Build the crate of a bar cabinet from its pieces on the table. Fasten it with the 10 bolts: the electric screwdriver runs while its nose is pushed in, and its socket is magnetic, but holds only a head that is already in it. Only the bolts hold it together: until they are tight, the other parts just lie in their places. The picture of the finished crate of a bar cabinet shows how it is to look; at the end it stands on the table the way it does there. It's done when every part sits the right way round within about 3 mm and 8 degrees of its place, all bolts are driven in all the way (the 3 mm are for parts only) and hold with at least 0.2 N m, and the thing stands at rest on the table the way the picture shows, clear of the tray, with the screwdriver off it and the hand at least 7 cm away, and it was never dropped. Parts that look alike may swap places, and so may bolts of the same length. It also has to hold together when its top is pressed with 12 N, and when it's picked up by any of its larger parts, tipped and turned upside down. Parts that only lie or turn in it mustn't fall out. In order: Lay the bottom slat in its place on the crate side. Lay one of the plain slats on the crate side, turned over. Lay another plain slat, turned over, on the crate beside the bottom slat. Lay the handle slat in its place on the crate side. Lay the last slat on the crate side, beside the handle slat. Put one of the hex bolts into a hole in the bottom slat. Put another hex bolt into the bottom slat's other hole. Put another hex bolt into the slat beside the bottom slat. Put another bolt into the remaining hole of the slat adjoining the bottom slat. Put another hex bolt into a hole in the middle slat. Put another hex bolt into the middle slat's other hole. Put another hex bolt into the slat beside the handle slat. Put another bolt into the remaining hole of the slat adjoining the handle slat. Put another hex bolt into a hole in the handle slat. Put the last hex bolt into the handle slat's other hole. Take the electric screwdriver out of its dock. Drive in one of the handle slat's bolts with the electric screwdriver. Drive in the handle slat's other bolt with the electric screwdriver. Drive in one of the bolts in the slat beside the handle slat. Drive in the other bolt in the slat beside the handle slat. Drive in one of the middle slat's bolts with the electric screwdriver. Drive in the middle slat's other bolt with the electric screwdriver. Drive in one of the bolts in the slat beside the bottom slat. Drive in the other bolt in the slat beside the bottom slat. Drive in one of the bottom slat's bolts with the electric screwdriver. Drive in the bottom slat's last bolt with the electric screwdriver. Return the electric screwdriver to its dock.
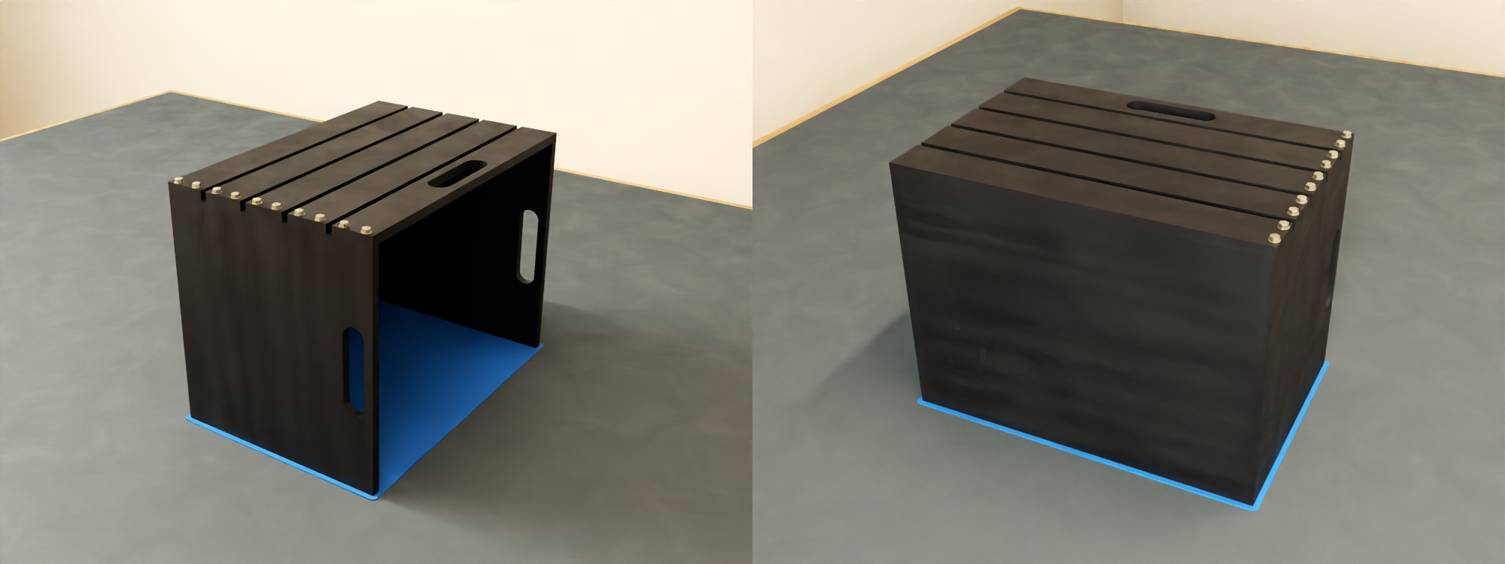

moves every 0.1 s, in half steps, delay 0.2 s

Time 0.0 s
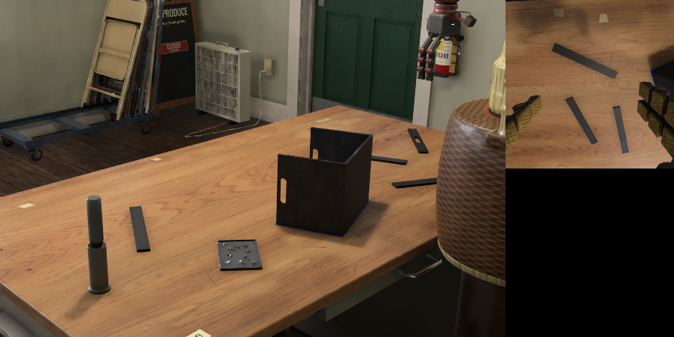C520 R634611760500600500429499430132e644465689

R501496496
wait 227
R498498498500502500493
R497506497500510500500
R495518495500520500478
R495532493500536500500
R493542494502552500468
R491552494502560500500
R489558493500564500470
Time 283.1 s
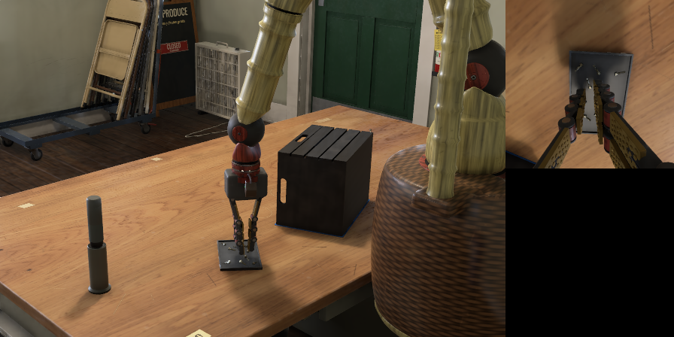C520 R499683633500600500402500481012e537517619

R502508498
R502508498
R502506500
R502502500
hold
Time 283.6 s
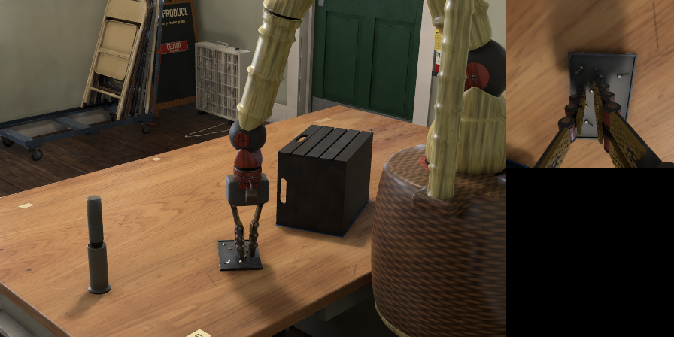C520 R499686632499600501401499483012e536519619

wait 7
R502496498500500500494
R502496498500500500494
R502498500500500500494
R502498500500500500488
R502492500
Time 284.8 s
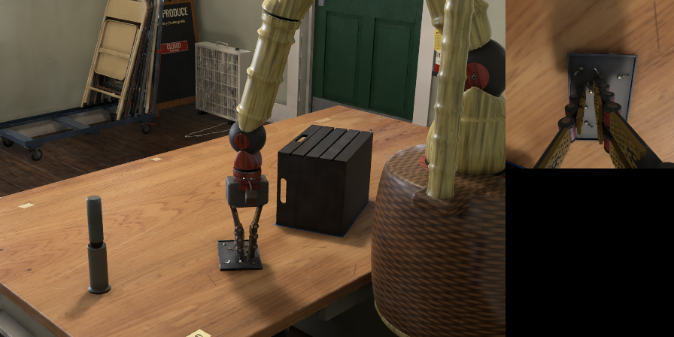C520 R499686632499600501401500483012e536519619

hold
R502498500
hold
hold
hold
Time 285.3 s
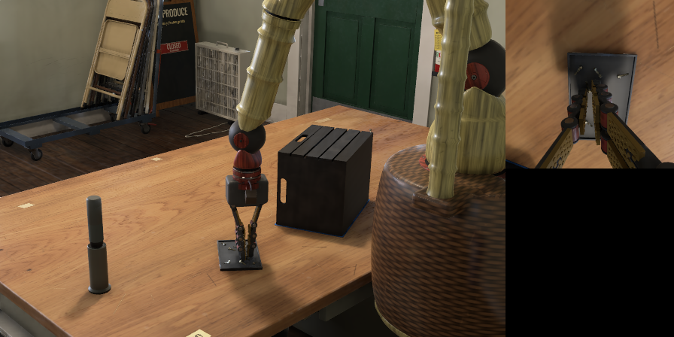C520 R499686632500600501401500483006e536519619

hold
hold
hold
hold
hold
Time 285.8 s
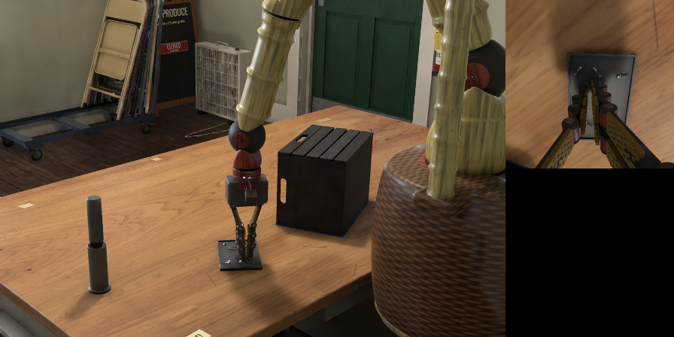C520 R499686632500600501401500483005e536519619

hold
hold
R504506499500500500506
hold
hold
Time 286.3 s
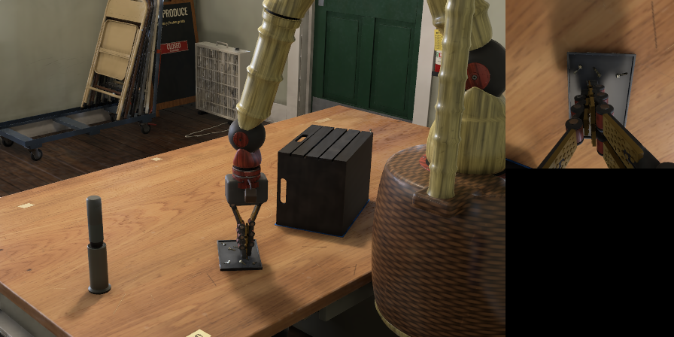C520 R499685632499600501401500483000e536519619

hold
hold
hold
hold
hold
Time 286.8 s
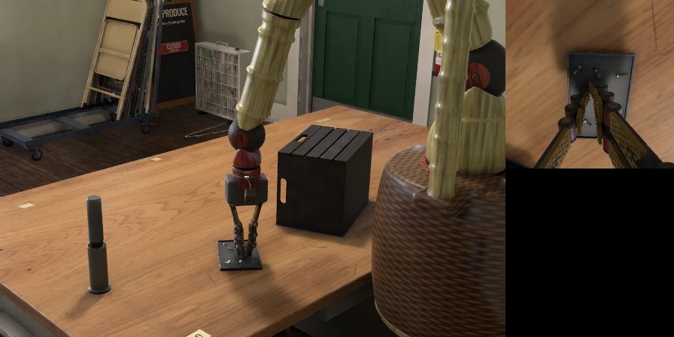C520 R499686632500600501401500483010e536519619

hold
hold
hold
hold
hold
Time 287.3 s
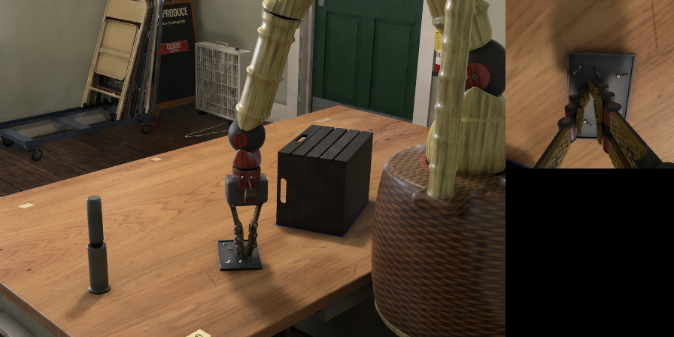C520 R499686632500600501401500483010e536519619

hold
hold
hold
hold
hold
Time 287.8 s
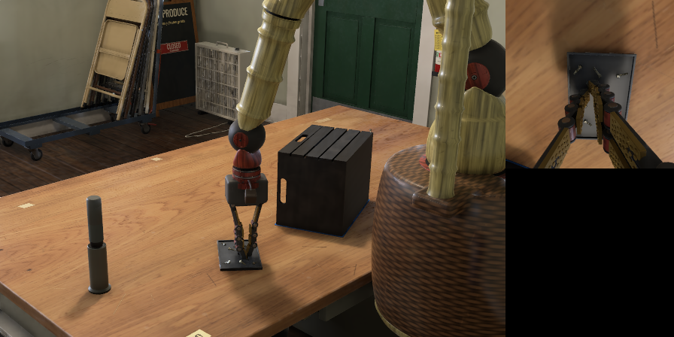C520 R499686632500600501401500483010e536519619

hold
hold
hold
hold
hold
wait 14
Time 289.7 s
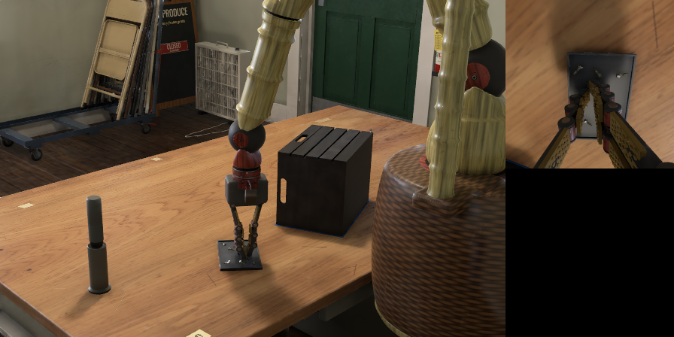C520 R499686632500600501401500483010e536519619

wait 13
R504502499
R504492499
R504478499
R502466500
R504464501
R504476499
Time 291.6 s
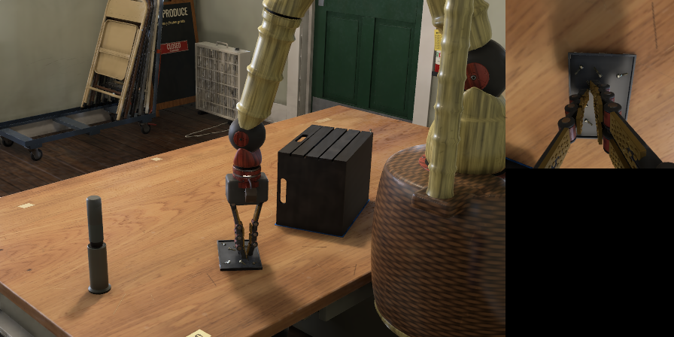C520 R499684632500600501401500483011e537518619

R504488499
R502496500
hold
hold
hold
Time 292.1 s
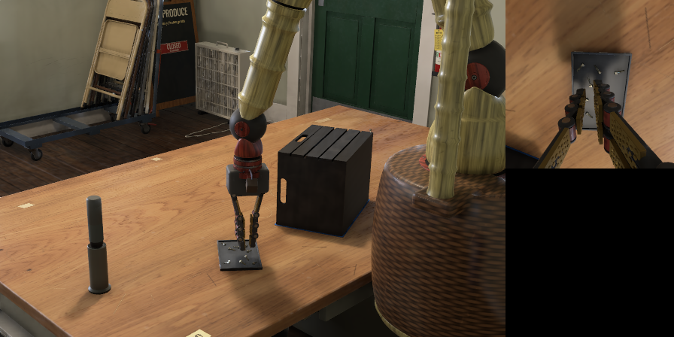C520 R499680632500600501401500483012e539514618

hold
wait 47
R502502500
R502506500
R504508499
R502506500
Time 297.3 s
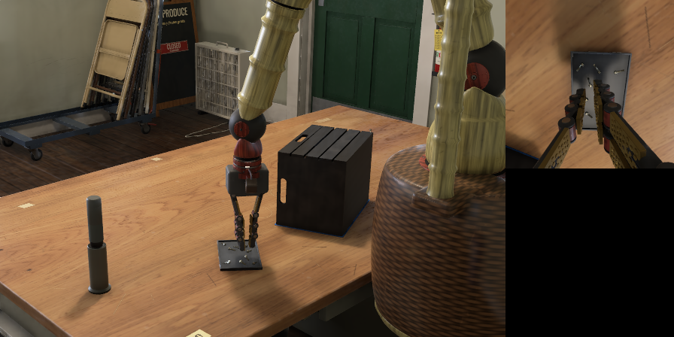C520 R499680632500600501401500483012e539514618

R502508500500498502500
R502508500
R502508500
R502506502
R502508500
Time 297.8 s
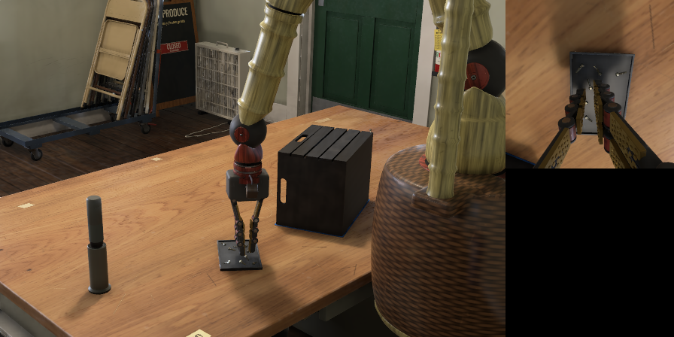C520 R499683632499600500402499482012e538517619

R502508500
R504506499
R504502499
hold
hold
